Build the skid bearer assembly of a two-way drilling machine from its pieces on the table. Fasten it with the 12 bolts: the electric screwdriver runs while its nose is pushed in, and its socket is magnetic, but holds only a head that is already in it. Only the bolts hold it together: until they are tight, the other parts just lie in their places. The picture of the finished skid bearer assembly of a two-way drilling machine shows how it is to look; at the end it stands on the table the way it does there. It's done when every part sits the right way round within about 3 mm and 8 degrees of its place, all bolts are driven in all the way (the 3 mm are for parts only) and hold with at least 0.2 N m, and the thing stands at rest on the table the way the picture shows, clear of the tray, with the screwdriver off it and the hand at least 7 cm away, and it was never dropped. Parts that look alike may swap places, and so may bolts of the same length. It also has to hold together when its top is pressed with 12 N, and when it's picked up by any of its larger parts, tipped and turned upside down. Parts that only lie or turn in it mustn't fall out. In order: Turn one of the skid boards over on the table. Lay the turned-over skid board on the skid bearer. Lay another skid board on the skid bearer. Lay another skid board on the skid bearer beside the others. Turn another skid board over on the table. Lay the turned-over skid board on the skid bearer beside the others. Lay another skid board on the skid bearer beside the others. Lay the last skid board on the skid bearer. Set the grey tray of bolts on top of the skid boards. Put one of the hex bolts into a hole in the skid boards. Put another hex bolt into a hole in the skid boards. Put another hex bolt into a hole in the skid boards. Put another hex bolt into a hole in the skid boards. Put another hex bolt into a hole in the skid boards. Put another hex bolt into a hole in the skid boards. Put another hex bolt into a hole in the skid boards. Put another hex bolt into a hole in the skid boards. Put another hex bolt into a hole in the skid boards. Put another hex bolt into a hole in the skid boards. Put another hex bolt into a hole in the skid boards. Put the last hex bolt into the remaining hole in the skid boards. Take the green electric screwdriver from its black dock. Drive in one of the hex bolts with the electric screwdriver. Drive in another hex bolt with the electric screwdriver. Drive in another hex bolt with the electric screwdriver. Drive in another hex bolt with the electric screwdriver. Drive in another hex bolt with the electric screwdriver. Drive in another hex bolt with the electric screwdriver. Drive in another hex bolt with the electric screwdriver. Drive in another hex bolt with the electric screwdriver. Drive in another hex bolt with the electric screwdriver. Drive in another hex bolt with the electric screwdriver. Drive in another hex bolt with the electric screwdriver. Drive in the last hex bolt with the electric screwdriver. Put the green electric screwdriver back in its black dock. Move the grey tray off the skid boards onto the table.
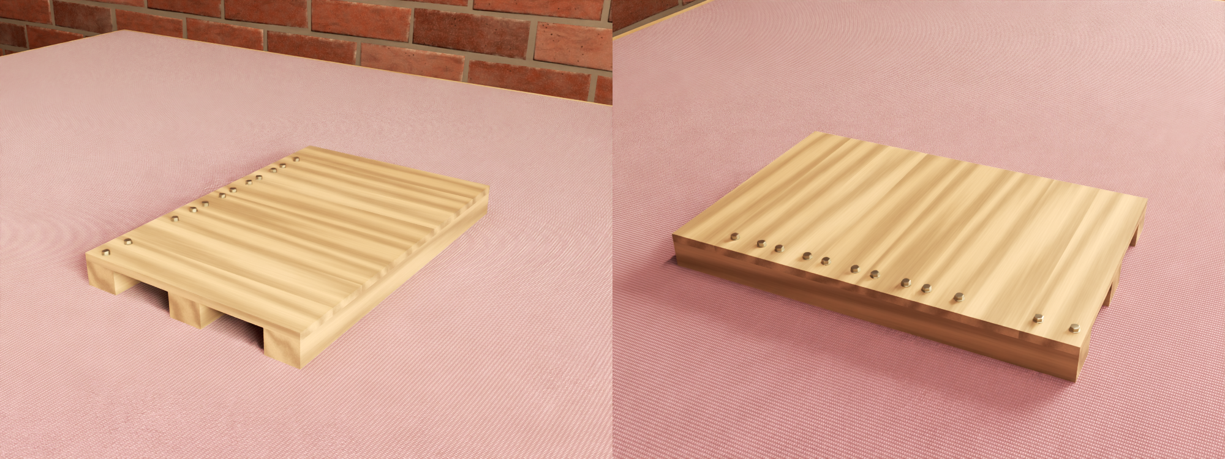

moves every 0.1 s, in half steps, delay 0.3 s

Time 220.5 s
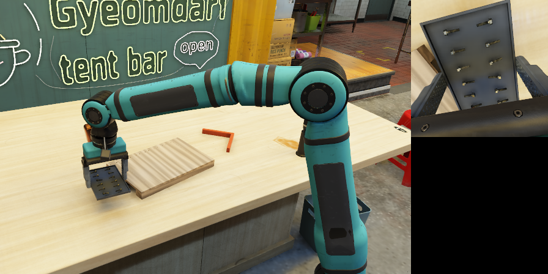C528 R442664482499600500414500449096

R583496585500472500500
R580502584500472500500
R574506582502474501500
R573512578502476501500
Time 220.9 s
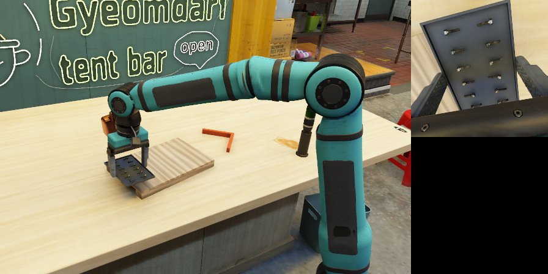C528 R456664496499600500424499435096

R569516570502478501500
R560518559500482500500
R549518548500486500500
R536518534501490498500
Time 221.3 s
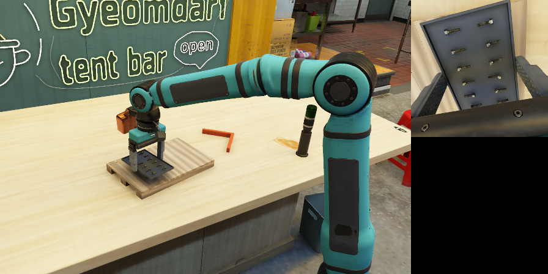C528 R468666509499600501434500425096

R529516523501492498500
R517512511
R511508505
R506502502
